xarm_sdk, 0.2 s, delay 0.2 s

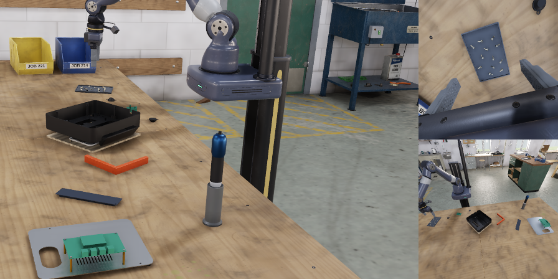R 478 -307 125, 0 0 -100, 34 94 0, 106. Base. Camera 1054 2047 664, -41 -85 -33, -91 40 8
arm.set_servo_cartesian([477.5, -306.6, 124.9, -179.8, 0.1, 160.2])
arm.set_gripper_position(822)
base.move(0.0, 0.0, 0.0)

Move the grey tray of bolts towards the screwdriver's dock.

arm.set_servo_cartesian([475.8, -310.3, 121.6, -179.9, 0.1, 159.4])
base.move(0.0, -0.2, 0.0)
